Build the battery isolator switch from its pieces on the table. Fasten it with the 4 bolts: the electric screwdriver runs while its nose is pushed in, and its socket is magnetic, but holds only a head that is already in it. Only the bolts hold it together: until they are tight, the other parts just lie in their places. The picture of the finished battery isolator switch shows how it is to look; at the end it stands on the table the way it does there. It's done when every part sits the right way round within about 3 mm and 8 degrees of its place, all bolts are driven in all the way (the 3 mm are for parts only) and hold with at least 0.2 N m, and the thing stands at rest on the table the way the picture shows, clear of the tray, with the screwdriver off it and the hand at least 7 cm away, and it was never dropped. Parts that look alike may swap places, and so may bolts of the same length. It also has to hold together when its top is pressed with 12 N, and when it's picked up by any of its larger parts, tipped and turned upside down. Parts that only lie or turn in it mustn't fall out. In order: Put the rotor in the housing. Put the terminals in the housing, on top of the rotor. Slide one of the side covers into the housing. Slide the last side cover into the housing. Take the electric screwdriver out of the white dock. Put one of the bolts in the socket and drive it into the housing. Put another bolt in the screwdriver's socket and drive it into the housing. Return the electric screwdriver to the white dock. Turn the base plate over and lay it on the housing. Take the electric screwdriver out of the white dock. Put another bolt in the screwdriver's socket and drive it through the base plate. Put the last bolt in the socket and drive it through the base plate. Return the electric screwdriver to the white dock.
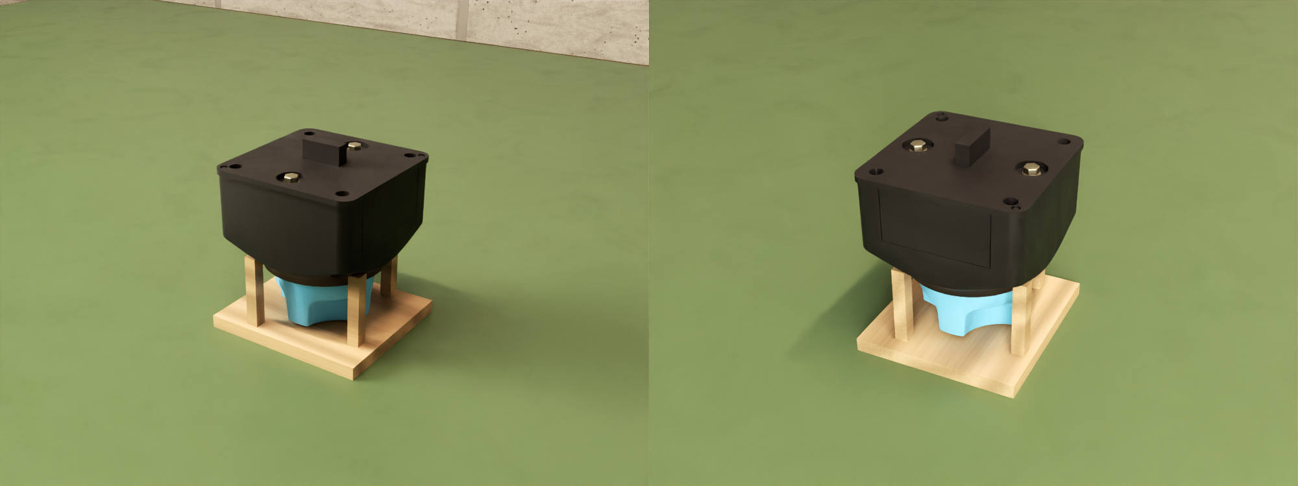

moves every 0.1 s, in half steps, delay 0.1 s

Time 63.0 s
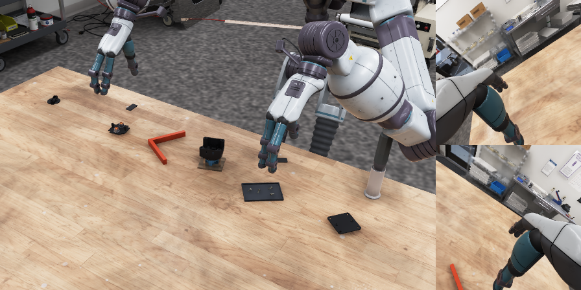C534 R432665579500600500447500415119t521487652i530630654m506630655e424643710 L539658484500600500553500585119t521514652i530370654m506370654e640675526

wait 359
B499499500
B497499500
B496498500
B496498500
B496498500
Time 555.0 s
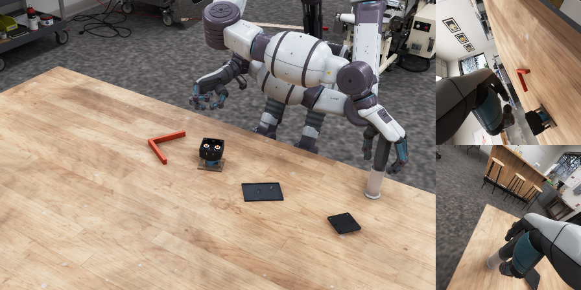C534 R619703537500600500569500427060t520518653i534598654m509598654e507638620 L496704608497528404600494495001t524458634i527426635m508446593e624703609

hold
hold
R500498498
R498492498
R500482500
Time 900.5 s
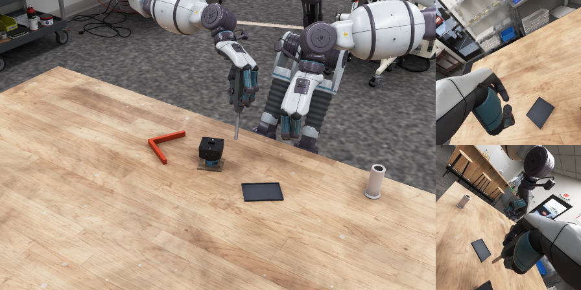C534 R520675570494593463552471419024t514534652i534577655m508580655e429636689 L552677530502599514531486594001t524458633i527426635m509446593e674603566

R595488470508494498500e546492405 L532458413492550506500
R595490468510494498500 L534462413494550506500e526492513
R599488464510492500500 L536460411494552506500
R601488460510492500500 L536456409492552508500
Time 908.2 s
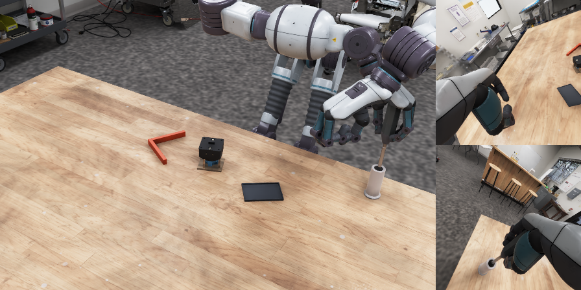C534 R619679537501600497568497427024t514534652i534577655m509580655e504626618 L570656483499600500595500531001t524458633i527426635m509446593e677602567

R498560500e502528506
R500564500
R500562500
R500558502
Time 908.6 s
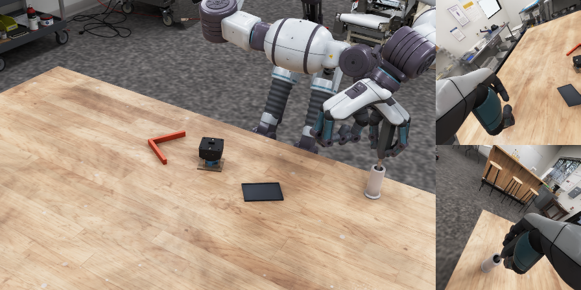C534 R619692537501600497568497427024t514534652i534577655m509580655e504632619 L570656483500600500595500531001t524458633i527426635m509446593e677602567

R498544502
R498528500e502510502
R500516500
R500512500
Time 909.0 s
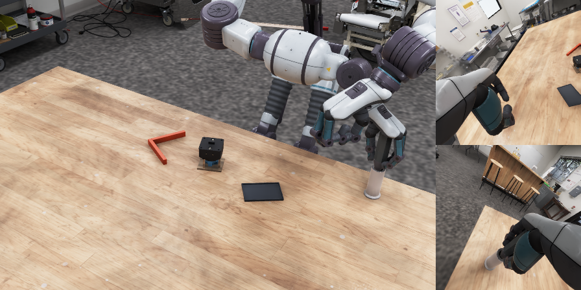C534 R619701537501600497568497427024t514534652i534577655m509580654e505638621 L570655483500600500595500531001t524458633i527426635m509446593e677602567

R500510498i498486495
R498506498
hold
Ri497487496
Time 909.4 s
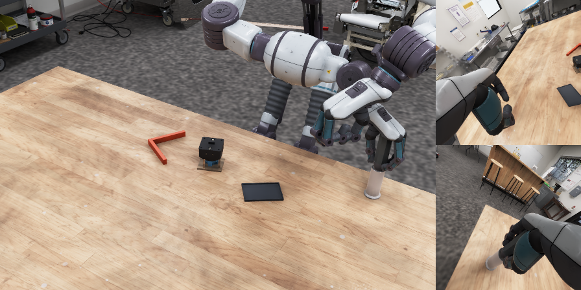C534 R619702537501600497568497427024t515534653i535577654m509580654e506639621 L570655484499600500595501531001t524458633i527426635m509446593e677602567

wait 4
R498502498t503520495i498492498m499490496
Rt500503500i500499500m500498500
Rt500499500i500501500m500501500
hold
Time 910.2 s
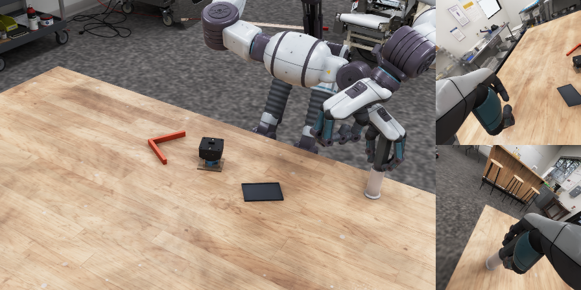C534 R619703537501600497568497427026t515533653i536578655m509580655e506639621 L570655484499600500595500531001t524458633i527426635m509446593e677602567

Rt500500499i500501499m500501499
R498502498t500500499i500501500
Rt500497500i500504500m500504500
Rt503494500i500510500m500507500
Rt505491500i500514499m500510500
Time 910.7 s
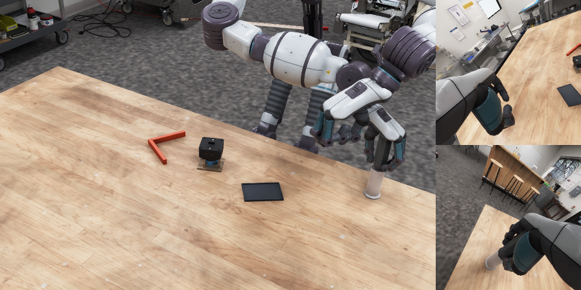C534 R619703537501600497568497427031t515531652i536581655m509582654e506639621 L570655484500600500595500531001t524458633i527426635m509446593e677602567

Rt505491501i498513500m500511500
Rt503491500i498510500m500511500
Rt502491500i498508500m500510500
Rt501494500
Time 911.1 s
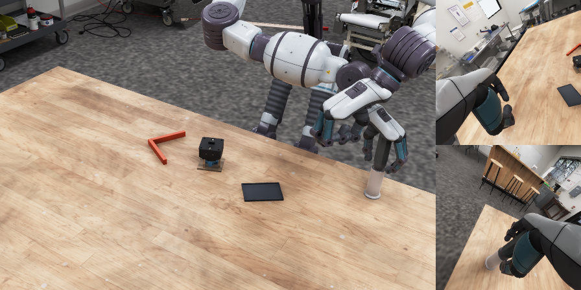C534 R619703537501600497568497427052t520522653i535595654m509593654e506639621 L570655484500600500595500531001t524458633i527426635m509446593e677602567

hold
hold
hold
R500498500
R500490500
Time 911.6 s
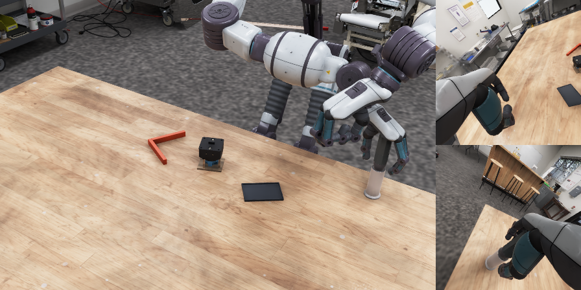C534 R619703537501600497568497427067t521514653i534601654m509601654e506639621 L570655484500600500595500531001t524458633i527426635m509446593e677602567

R500478500
R500460500
R500444500
R500434500e492460490
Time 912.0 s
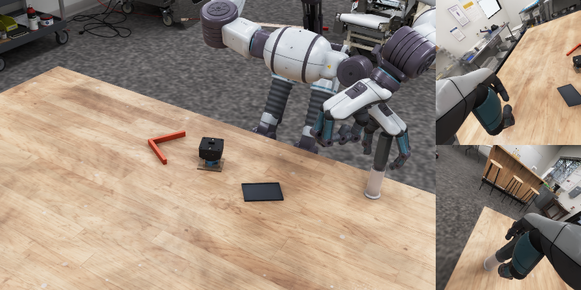C534 R619697537501600496568497427067t521514653i534601654m509601654e505637620 L570655483499600500595500531001t524458633i527426635m509446593e677602567

R500428502
R500422502
R500424502
R500430502e496458494
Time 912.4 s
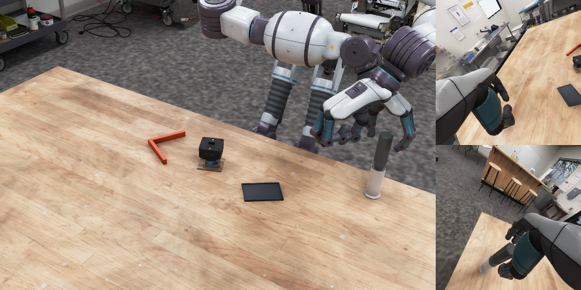C534 R619684537501600496568497427067t521514653i534601654m509601654e503629619 L570655484499600500595500531001t524458633i527426635m509446593e677602567

R500442500
R498460498
R498480498
R498490498
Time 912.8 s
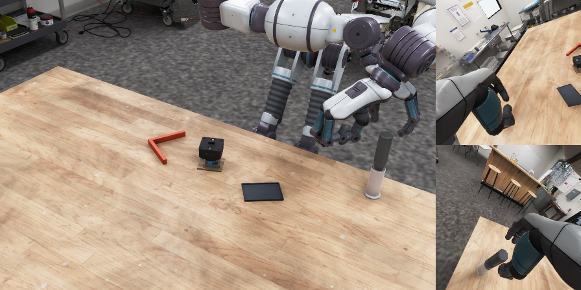C534 R619671537501600497568497427067t521514653i534601654m509601654e502622618 L570656484500600500595500531001t524458633i527426635m509446593e677602567

hold
hold
hold
hold
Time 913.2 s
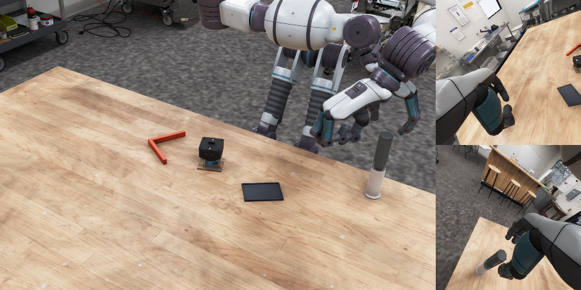C534 R619670537501600497568497427067t521514653i534601654m509601654e502622618 L570655484500600500595500531001t524458633i527426635m509446593e677602567

hold
hold
hold
hold
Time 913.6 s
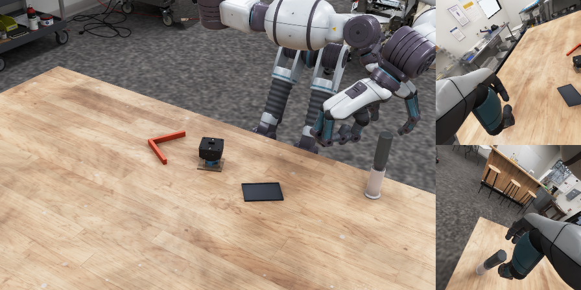C534 R619670537501600497568497427067t521514653i534601654m509601654e502622618 L570655484500600500595500531001t524458633i527426635m509446593e677602567

done
